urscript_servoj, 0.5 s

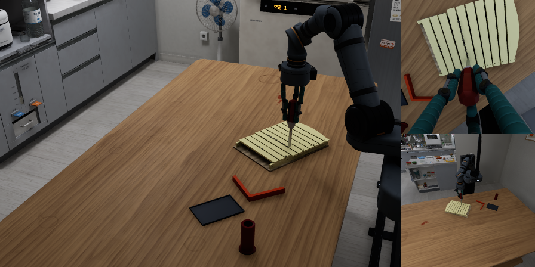R joints -4 49 28 98 -18 64 121, 482 -256 164, 0 -1 -100, -6 -100 1, 32. Torso joints 710. Base. Camera 192 1249 945, 34 -80 -49, -92 -39 -2
servoj([-0.0696, 0.8543, 0.4805, 1.7065, -0.3064, 1.1099, 2.1199])
rq_move(190)
set_torso([0.710])
set_base([0.000, 0.000, 0.0000])

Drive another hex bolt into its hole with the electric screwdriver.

servoj([-0.0594, 0.8380, 0.5034, 1.6763, -0.3085, 1.1179, 2.1232])
rq_move(216)
